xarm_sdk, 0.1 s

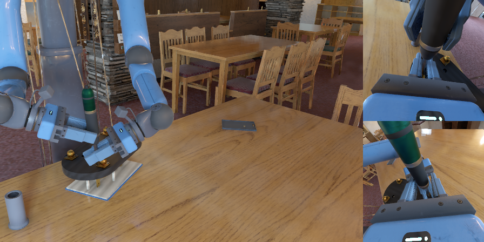R 529 -129 212, 31 88 -37, 91 -39 -17, 38. L 519 -134 135, -19 -89 -42, -98 17 9, 14. Base. Camera 1291 -403 573, -74 55 -38, 58 81 3
right.set_servo_cartesian([529.1, -128.8, 211.8, -155.9, -66.0, 44.4])
right.set_gripper_position(341)
left.set_servo_cartesian([519.2, -133.8, 134.9, 168.1, -64.8, -89.1])
left.set_gripper_position(127)
base.move(0.0, 0.0, 0.0)

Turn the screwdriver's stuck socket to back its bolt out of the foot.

right.set_servo_cartesian([530.0, -129.5, 210.5, -155.1, -65.7, 43.6])
right.set_gripper_position(331)
left.set_servo_cartesian([521.3, -136.4, 134.6, 169.7, -64.8, -86.6])
left.set_gripper_position(0)
base.move(0.0, -0.1, 0.0)
